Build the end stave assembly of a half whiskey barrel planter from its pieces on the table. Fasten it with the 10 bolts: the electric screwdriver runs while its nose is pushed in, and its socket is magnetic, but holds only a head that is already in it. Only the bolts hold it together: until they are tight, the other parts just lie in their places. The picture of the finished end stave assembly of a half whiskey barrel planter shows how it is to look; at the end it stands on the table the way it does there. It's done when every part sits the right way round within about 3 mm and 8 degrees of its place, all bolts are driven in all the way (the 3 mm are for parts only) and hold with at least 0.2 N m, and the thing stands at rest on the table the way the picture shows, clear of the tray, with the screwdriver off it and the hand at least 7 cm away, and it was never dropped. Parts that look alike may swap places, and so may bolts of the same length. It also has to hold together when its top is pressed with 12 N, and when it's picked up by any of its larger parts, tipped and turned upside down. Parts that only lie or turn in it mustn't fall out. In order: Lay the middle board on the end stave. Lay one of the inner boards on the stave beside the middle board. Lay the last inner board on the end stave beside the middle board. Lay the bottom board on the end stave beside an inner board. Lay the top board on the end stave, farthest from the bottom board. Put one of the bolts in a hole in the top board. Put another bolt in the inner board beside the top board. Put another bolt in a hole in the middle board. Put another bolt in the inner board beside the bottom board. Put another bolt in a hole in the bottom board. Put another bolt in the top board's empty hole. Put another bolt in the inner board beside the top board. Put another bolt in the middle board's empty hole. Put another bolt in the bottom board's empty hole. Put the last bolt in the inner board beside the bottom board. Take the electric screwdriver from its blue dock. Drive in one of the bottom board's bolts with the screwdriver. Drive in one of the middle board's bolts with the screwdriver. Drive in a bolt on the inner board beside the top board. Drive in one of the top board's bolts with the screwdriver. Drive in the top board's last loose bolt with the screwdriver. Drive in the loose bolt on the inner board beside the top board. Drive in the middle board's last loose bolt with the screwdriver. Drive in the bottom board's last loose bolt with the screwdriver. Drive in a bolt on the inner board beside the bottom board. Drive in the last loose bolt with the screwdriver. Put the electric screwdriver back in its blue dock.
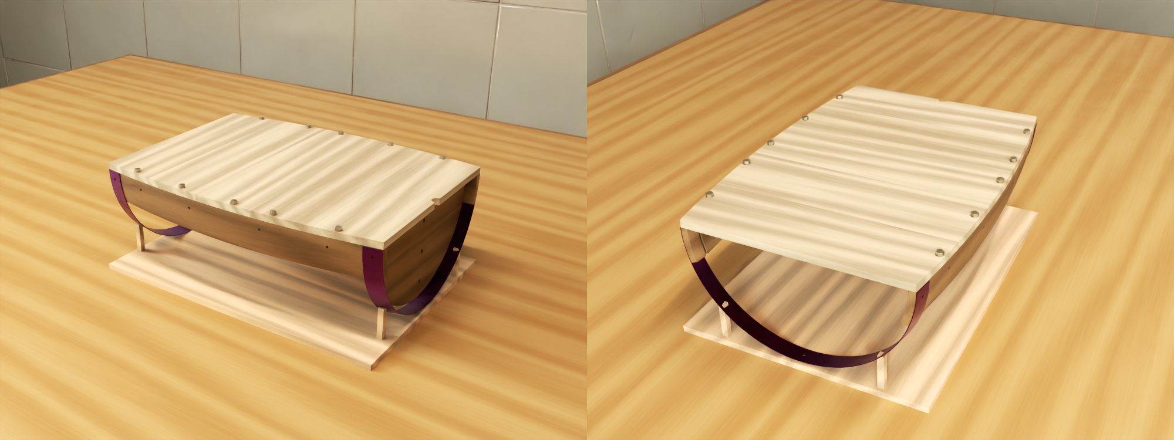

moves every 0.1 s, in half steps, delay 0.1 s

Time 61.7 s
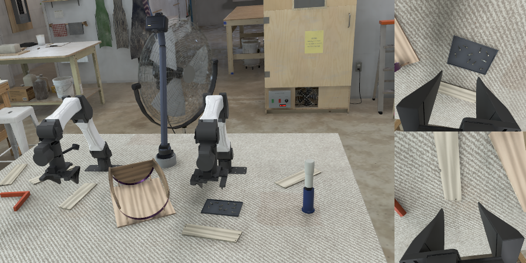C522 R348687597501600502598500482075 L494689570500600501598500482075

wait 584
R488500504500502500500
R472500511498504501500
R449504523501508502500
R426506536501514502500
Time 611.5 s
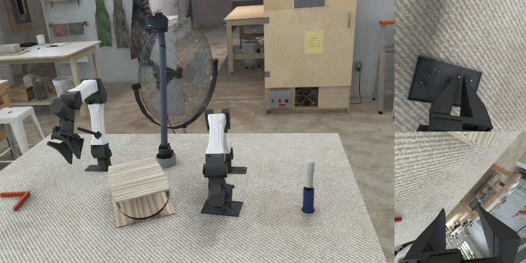C522 R361659588499571430568449447069 L509710579523592532596483480014

L504516500
L503518501
L504518498
L504516498500500500500
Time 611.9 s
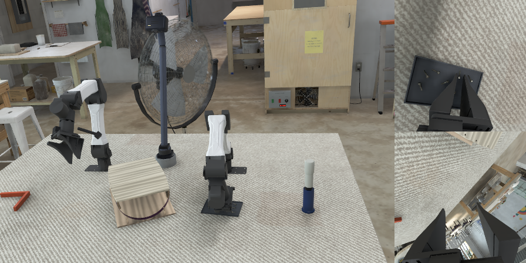C522 R361659588499571430568449447069 L510712579523592532596483479014

L499510498
L497504499500500500497
L499504498500500500497
L503506496500500500497
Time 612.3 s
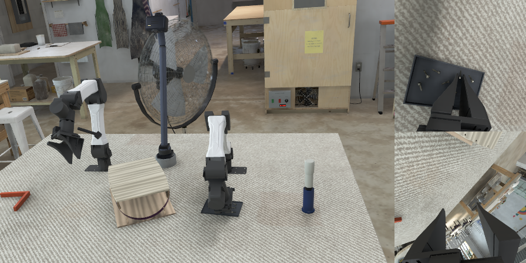C522 R361659588499571430568449447069 L509712579523592532596484478011

hold
L499504498500500500497
hold
hold
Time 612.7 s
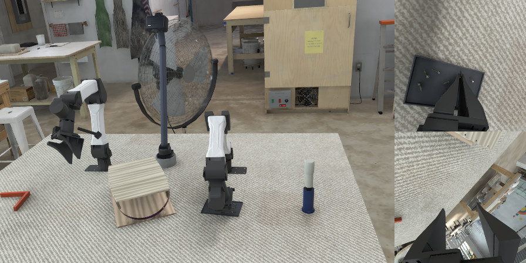C522 R361659588499571430568449447069 L509712579522592532596484479006

L501504497500500500506
hold
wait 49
L498494496498500501500
L494478497498502501500
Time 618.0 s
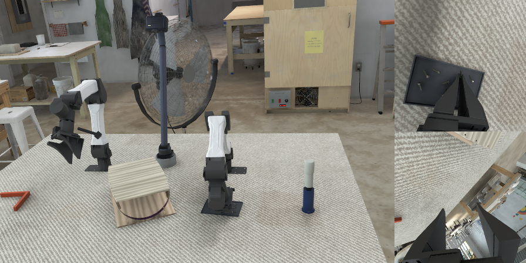C522 R361659588499571430568449447069 L509712579522592532596484478006

L477468483491506505500
L450466459481512510500
L420470436468520517500
L398472425462526523500
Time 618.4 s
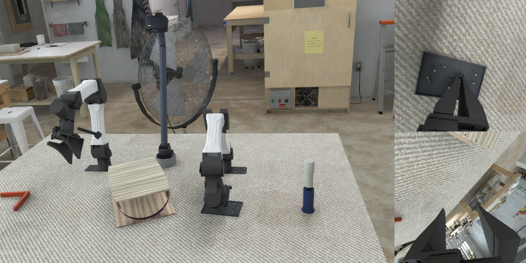C522 R361659588499571430568449447069 L502708574519595522596487474006

L386470423461530525500
L379464427460532526500
L374454436462532527500
L372446444462532527500
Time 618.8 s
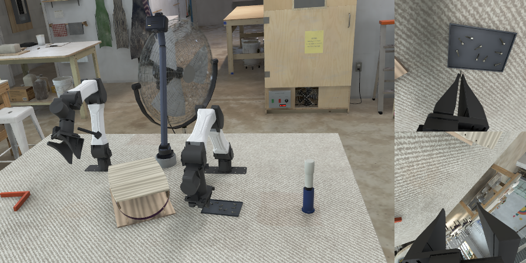C522 R361659588499571430568449447069 L482703562507600498591493460006

L370440452465532528500
L368436462465532528500
L369432473468532529500
L370430482470532528500
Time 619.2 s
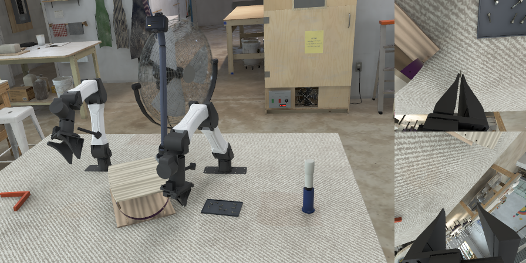C522 R361659588499571430568449447069 L460694555488597479583498444006

L369428489471532530500
L368426496471532530500
L367434506471534530500
L365450516473534530500
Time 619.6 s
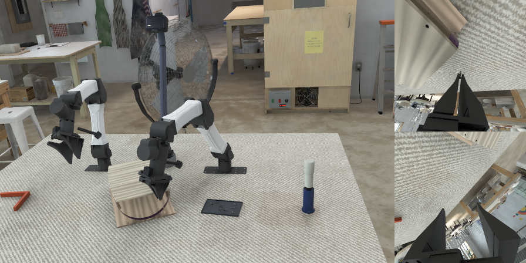C522 R361659588499571430568449447069 L438683554468589468571501430006

L363460524473536530500
L362464531474536532500
L370464536476534531500
L384466538477532528500
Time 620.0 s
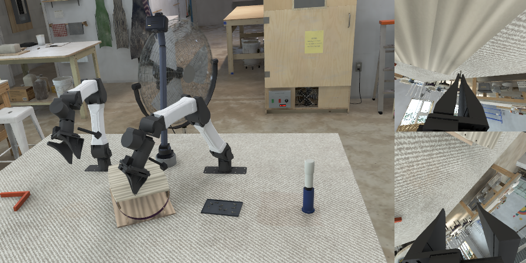C522 R361659588499571430568449447069 L415677558446576465555501417006

L409470533483526523500
L433478527486520517500
L455488522491512512500
L475504513
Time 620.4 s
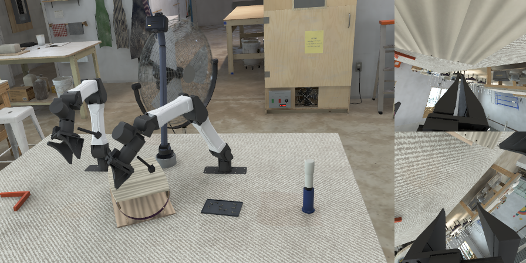C522 R361659588499571430568449447069 L402674563433566466545499411006

L486514508497504504500
L494516506
L497512504
L497506504
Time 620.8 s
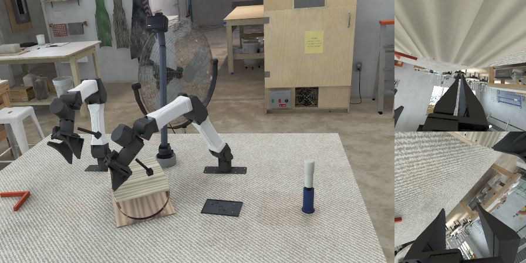C522 R361659588499571430568449447069 L400677564432565466544499410006

hold
hold
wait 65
L501498502496502500500
L501502502495500498500
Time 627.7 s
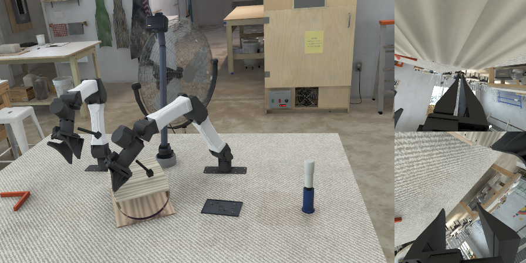C522 R361659588499571430568449447069 L400678564432565466544498410006

L503506501495500498500
L500506500
L501508502497500499500
L502510504501500497500
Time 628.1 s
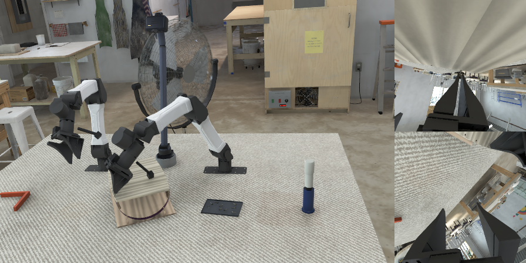C522 R361659588499571430568449447069 L401680564433565465544496410006

R500498500 L505514504503500496500
L503520505503500494500
L499520507
hold
L499520503506500494500
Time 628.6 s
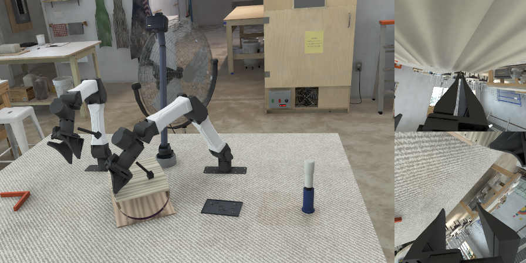C522 R361659588499571430568449447069 L400680564434566464544496410006

hold
L507528508508500493500
L517528511507500492500
L518532513
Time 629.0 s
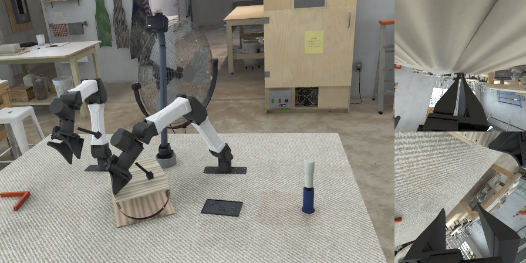C522 R361659588499571430568449447069 L401681563434567465545497411006

hold
L517532514
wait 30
L515526510509500491514
L506512503504500495508
L502500499502500499500
L501498497500500500500
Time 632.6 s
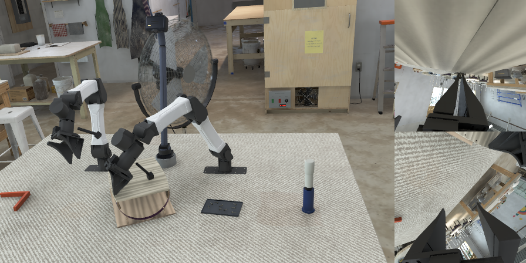C522 R361659588499571430568449447069 L401681563434566464545496411006

hold
hold
hold
hold
hold
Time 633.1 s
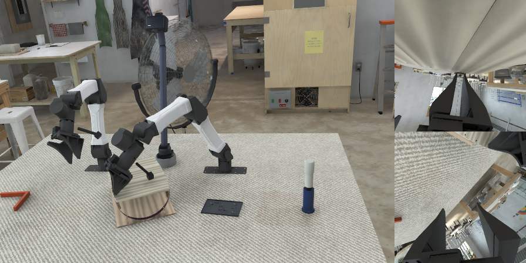C522 R361659588499571430568449447069 L401681563434566464545496411014

hold
hold
hold
hold
